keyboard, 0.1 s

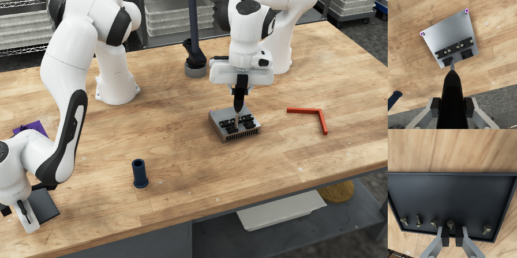R -498 901 617, -8 99 10, 59 13 -79, 9. L 150 707 950, 0 100 -5, 100 0 -4, 34. Camera 917, 0 68 74, 100 0 0

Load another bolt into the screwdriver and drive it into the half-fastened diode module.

R> d1 k1 l1 L> x34
